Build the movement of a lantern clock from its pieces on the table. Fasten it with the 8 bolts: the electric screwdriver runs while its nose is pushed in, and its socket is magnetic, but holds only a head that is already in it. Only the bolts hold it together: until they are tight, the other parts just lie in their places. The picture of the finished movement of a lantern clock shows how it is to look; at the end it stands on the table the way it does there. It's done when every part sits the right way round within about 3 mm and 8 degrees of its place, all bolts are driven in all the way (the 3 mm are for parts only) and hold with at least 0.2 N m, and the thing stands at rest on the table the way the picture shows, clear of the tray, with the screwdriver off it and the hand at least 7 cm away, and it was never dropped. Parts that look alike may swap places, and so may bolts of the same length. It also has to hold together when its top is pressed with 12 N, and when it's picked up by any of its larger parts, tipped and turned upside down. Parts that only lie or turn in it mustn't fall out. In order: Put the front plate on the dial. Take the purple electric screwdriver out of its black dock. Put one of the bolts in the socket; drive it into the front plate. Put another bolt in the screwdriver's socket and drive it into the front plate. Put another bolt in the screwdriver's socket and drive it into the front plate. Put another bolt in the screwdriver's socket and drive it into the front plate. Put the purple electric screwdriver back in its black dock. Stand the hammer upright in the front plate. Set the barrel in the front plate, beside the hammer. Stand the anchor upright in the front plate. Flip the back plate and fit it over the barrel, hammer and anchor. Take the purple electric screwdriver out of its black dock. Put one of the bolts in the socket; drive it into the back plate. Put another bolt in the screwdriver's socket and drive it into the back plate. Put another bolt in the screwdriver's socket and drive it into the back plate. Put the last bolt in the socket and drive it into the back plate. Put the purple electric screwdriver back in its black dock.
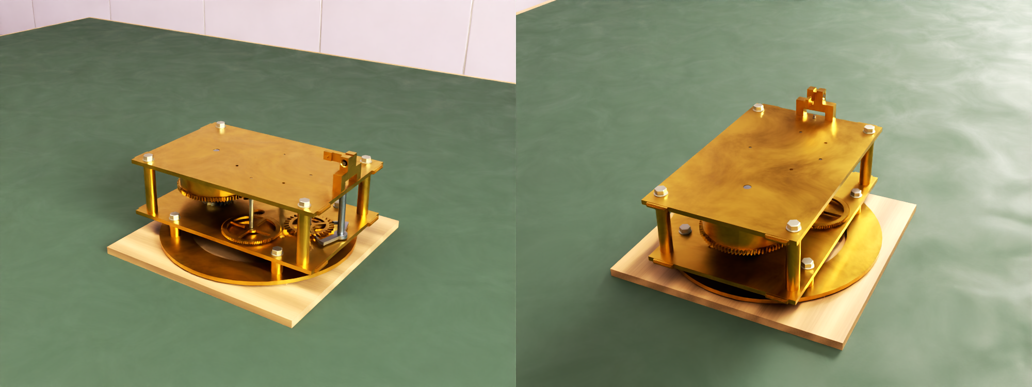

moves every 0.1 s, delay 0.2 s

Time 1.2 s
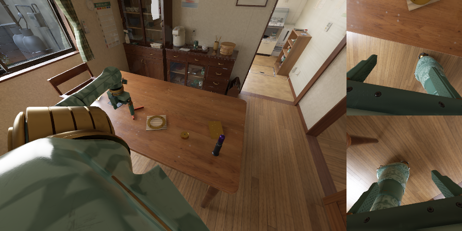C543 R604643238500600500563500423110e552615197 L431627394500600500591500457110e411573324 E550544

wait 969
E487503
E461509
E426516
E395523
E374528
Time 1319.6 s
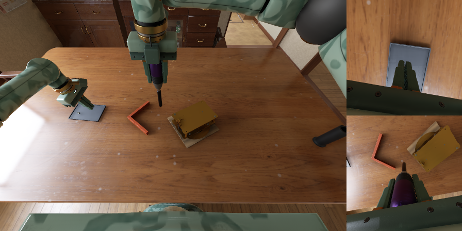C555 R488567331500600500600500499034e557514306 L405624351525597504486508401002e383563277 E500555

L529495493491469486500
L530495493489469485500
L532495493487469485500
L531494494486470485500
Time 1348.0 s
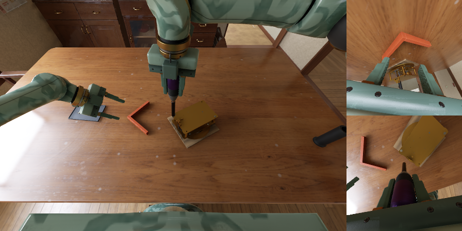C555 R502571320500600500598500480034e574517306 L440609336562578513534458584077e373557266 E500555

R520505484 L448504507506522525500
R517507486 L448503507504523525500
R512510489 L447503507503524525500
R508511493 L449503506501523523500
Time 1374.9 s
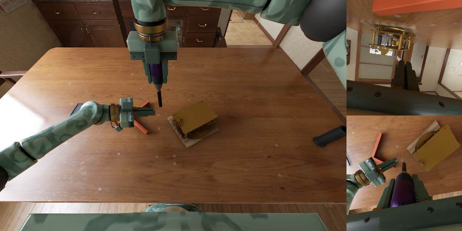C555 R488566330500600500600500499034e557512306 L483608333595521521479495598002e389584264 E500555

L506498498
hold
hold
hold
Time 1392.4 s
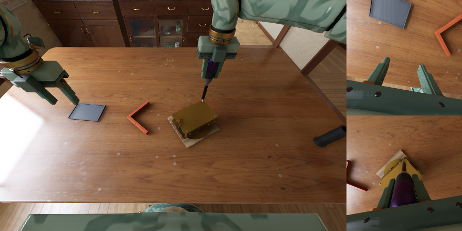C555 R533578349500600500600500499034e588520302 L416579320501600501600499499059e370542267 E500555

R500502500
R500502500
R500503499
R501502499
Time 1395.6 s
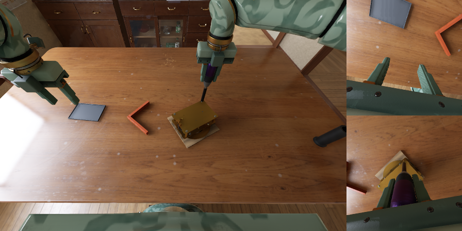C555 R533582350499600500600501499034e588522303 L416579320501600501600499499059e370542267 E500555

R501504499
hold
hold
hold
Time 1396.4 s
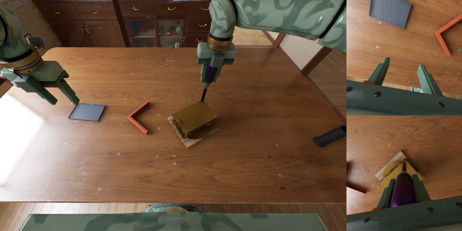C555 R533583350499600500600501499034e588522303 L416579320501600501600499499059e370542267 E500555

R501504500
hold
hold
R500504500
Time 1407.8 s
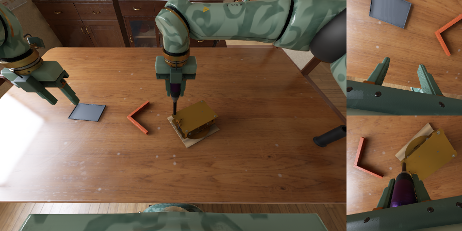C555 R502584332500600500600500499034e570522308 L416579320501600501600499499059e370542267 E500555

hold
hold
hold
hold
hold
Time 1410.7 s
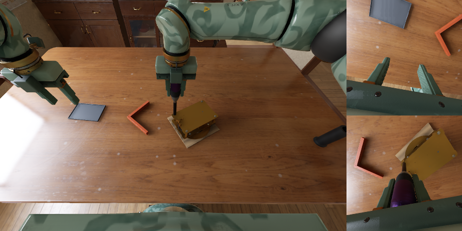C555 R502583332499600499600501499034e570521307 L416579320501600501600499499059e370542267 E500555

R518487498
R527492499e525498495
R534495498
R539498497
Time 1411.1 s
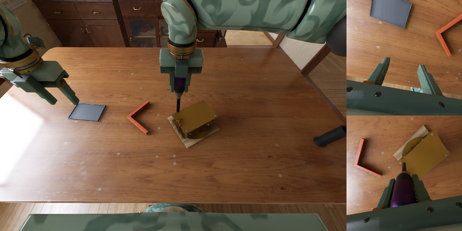C555 R506577332500600500600500499034e574518306 L416578320500600501600500499059e371542267 E500555

R541498496
R540499496
R539499498
R537500498
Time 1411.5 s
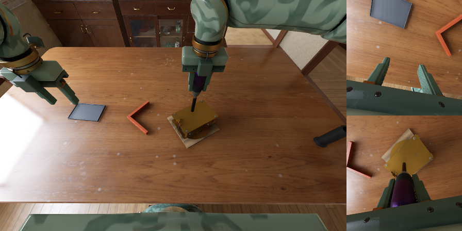C555 R522576331499600500600501499034e589518302 L416578320500600501600500499059e370542267 E500555

R535501498
R530503497
R523506497
R514507498
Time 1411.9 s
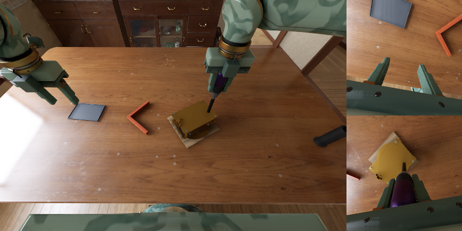C555 R539577330499600500600501499034e604518294 L416578320500600501600500499059e370542267 E500555

R506506499
R502503499
hold
hold
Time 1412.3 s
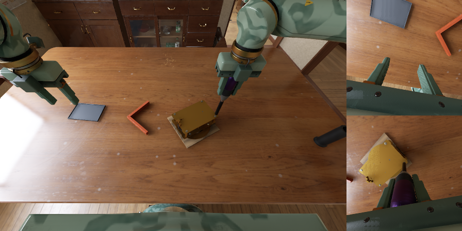C555 R544580329500600500600500499034e606520292 L416578320500600501600500499059e370542267 E500555

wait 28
R500500499
R500501499
R500502499
R499502499
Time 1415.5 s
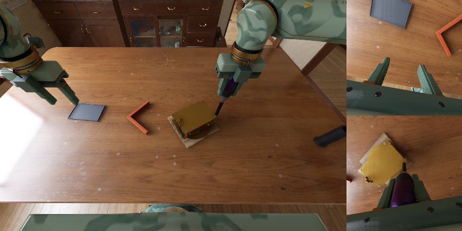C555 R544580329500600500600500499034e607520292 L416578320500600501600500499059e370542267 E500555

R499503498
R500503499
R501502499
R501502499
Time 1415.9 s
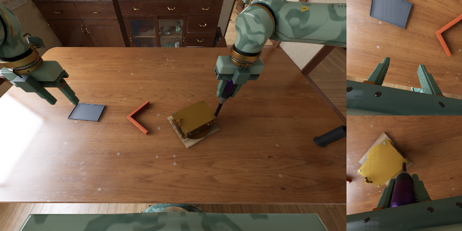C555 R544582329500600500600500499034e606521292 L416578320500600501600500499059e370542267 E500555

R500503499
R500505499
R500505499
R500504499
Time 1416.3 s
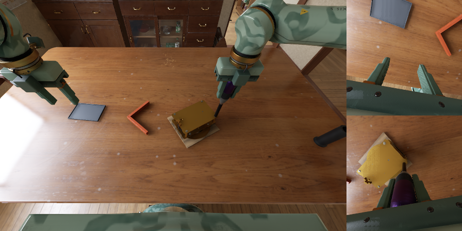C555 R544583329500600500600500499034e607521293 L416578320500600501600500499059e370542267 E500555

R500504499
R500503499
hold
hold
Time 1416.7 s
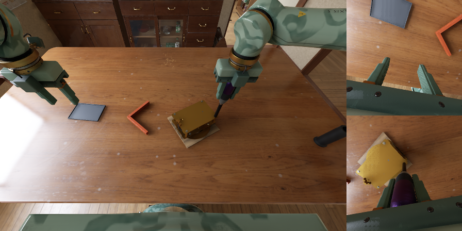C555 R544584329500600500600500500034e607522293 L416578320500600501600500499059e370542267 E500555

hold
hold
hold
hold
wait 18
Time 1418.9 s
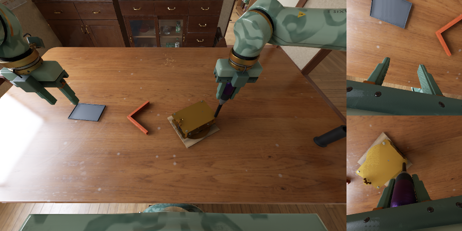C555 R544584329500600500600500499034e607522293 L416578320500600501600500499059e370542267 E500555

hold
hold
hold
hold
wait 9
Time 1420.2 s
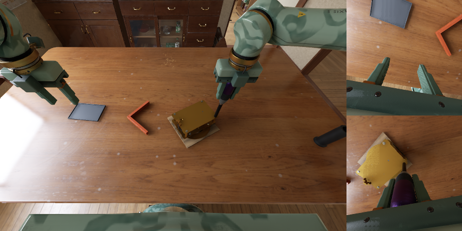C555 R544584329500600500600500499034e607522293 L416578320500600501600500499059e370542267 E500555

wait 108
R500502500
R500501500
R500498499
R501495499
R501490499
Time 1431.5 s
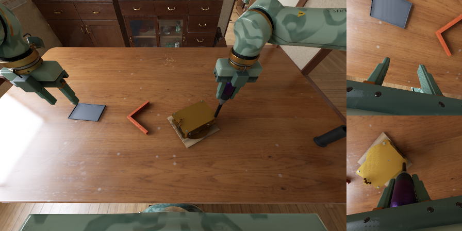C555 R544583329500600500600500499034e606521293 L416578320500600501600500499059e370542267 E500555

R500483499
R500480499
R500480500
R501483501
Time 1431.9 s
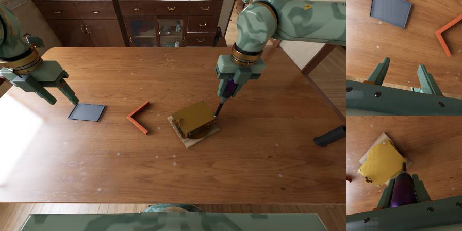C555 R544579329499600500600501499034e607519292 L416578320500600501600500499059e370542267 E500555

R500487500
hold
R500497499
hold
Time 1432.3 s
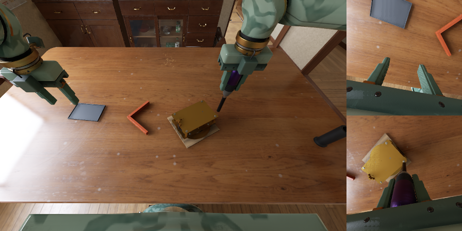C555 R544573329500600500600500499034e606516291 L416578320500600501600500499059e370542267 E500555

hold
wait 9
B500499500
B500493500
B500484500
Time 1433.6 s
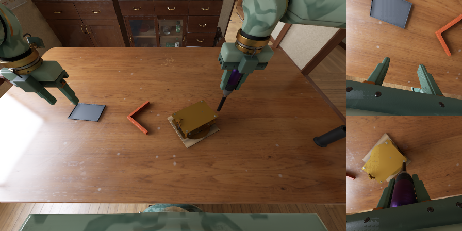C555 R544573329500600500600500499034e606516291 L416578320500600501600500499059e370542267 E500555

B500474500
B500465500
B500457501
B500450501
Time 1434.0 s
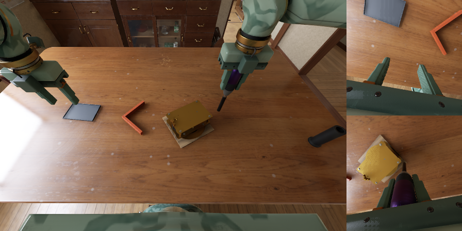C555 R545573329500600500600500499034e605516291 L416578320500600501600500498059e369542267 E500555

B500445500
B500440500
B499437501
B499435501
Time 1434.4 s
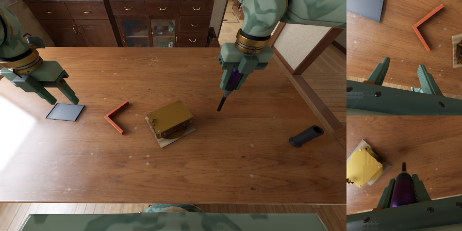C555 R544573329500600500600500499034e603516291 L416578320500600501600500499059e367542267 E500555

R500498499 B500435500
B500437500
B500441501
B500446501
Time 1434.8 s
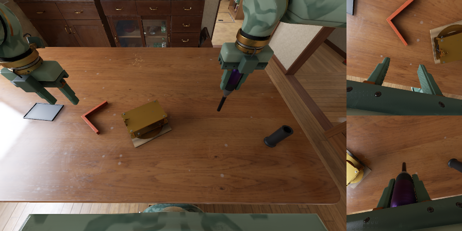C555 R544573329500600500600500499034e603516291 L416578320500600501600500499059e367542267 E500555

B500451500
L499500500 B500458500
B500467500
B500477500
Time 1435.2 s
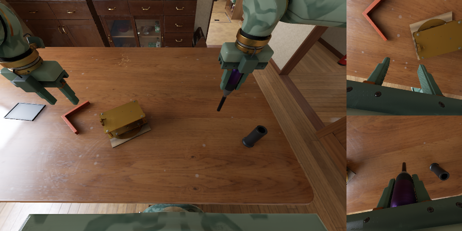C555 R544573329499600500600501499034e606516291 L416578320500600501600500499059e370542267 E500555

B500487500
hold
hold
hold
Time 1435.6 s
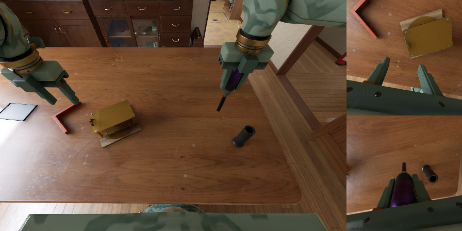C555 R544573329499600500600501499034e606516291 L416578320500600501600500499059e370542267 E500555

hold
hold
hold
hold
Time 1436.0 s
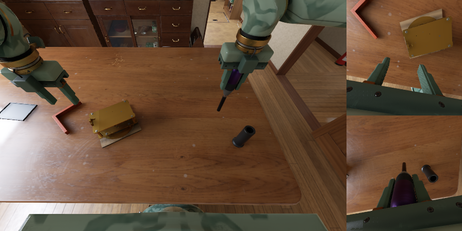C555 R544573329500600500600500499034e606516291 L416578320500600501600500499059e370542267 E500555

hold
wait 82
R501498499
R503498496
R506497493
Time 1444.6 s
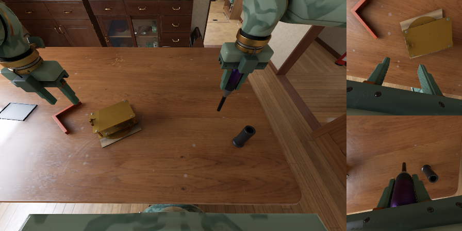C555 R544573329500600500600500499034e606516291 L416578320500600501600500499059e370542267 E500555

R511496489
R516495485
R521494481
R523494479
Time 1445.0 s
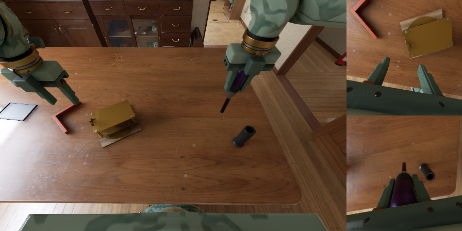C555 R548572326500600500600500499034e609516289 L416578320500600501600500499059e371542267 E500555

R522495479
R522495480
R522494479
R522494479
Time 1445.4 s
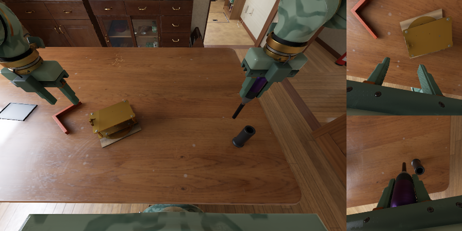C555 R558570317499600500600501499034e620516278 L416578320500600501600500499059e370542267 E500555

R519494481
R515495485
R511497490
R507498494
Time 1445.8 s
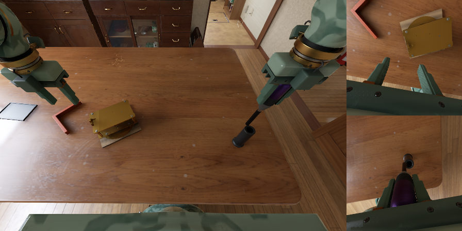C555 R565568310499600500600501499034e626517270 L416578320500600501600500499059e370542267 E500555

R503498497
R501498498
hold
hold
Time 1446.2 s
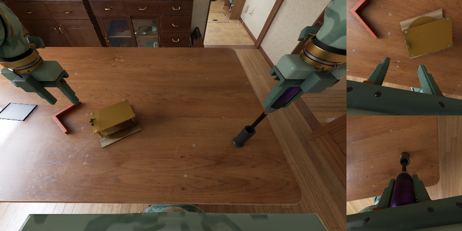C555 R568568307500600500600500499034e628518267 L416578320500600501600500499059e370542267 E500555

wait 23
R500500500
R500503500
R501509500
R502515500
R502521500
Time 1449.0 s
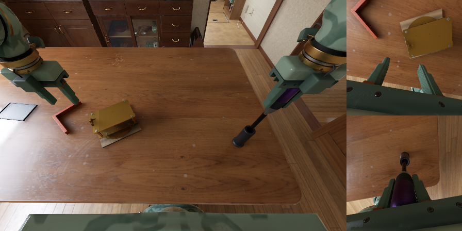C555 R568569308500600500600500499034e628518267 L416578320500600501600500499059e370542267 E500555

R501527500
R501532500
R501535501
R501533500
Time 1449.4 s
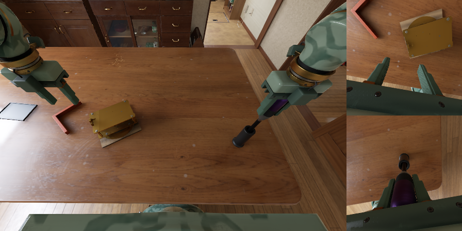C555 R569580308500600500600500499034e629522267 L416578320500600501600500499059e370542267 E500555

R501529499
R500522498
R499515498
R499510498
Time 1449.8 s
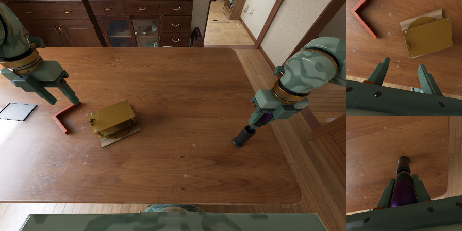C555 R569595308500600500600500499034e629529268 L416578320500600501600500499059e370542267 E500555

R500508499
R500506499
R500503500
R501502500
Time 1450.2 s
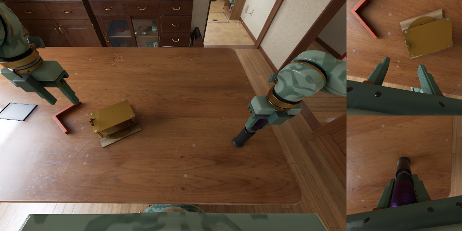C555 R569598308499600500600501499034e629530269 L416578320500600501600500499059e370542267 E500555

hold
R501500500
hold
hold
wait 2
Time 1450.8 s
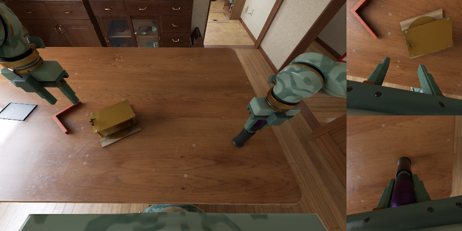C555 R569599308499600500600501499034e629531269 L416578320500600501600500499059e371542267 E500555

hold
hold
R501500500500500499522
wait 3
R500498499
R500494500
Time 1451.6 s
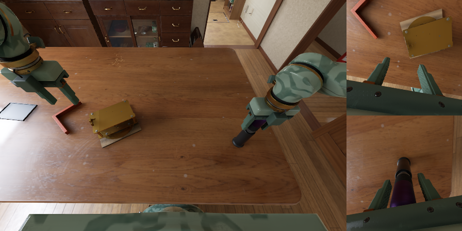C555 R569599308500600500600500499056e628530269 L416578320500600501600500499059e370542267 E500555

R500488500
R500479500
R500471499
R500466499
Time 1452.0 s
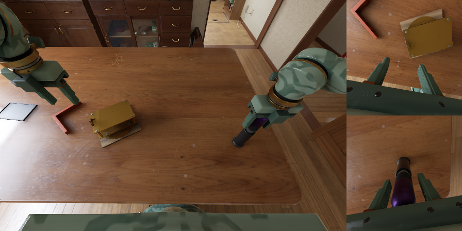C555 R569594308500600500600500499056e629529269 L416578320500600501600500499059e370542267 E500555

R500464500
R499466500
R499471500e498485498
R500479500 Le500500500
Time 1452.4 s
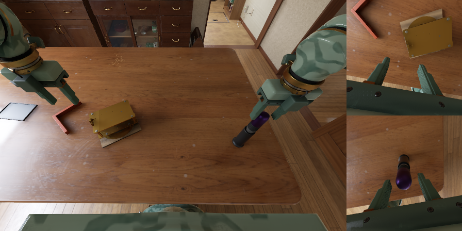C555 R569582308500600500600500499056e629525267 L416578320500600501600500499059e370542267 E500555

R500487499e499493499
hold
hold
hold
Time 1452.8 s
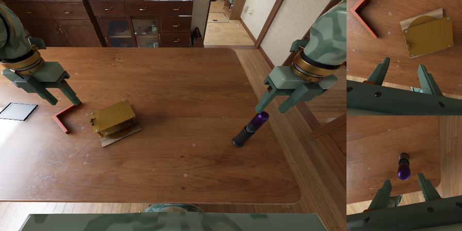C555 R569574308500600500600500499056e628522267 L416579320500600500600500498059e371543267 E500555

hold
hold
hold
hold
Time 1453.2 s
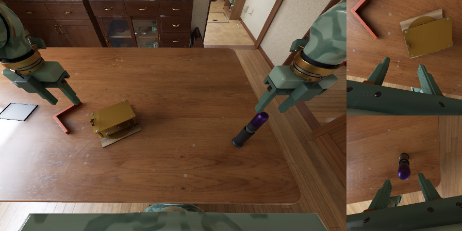C555 R569575308500600500600500499056e628521267 L416579321500600501600500499059e371542267 E500555

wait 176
L500500499500500500540
L497501498500503500540
L493503496500508500538
L485507492500515500500
L478510487500522500500
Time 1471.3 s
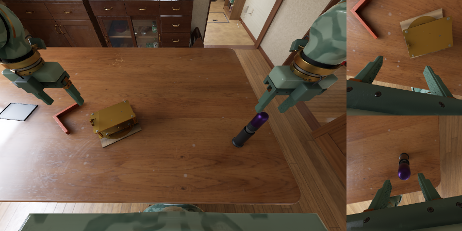C555 R569575308500600500600500499056e628521267 L416579320500600501600500497099e370542267 E500555

L473513484500528500500
L470515483500531500500
L468516483500534500500
L466515483500536500500
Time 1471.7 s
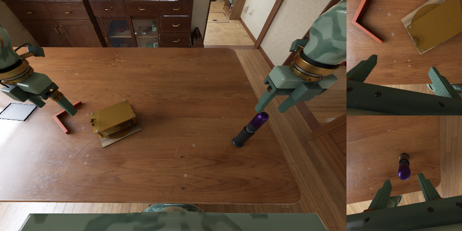C555 R569575308500600500600500499056e628521267 L407583316500600500595500467109e366543258 E500555

L467514484500533500500
L470512486500529500500
L478509489500522501500
L486505492500514501500
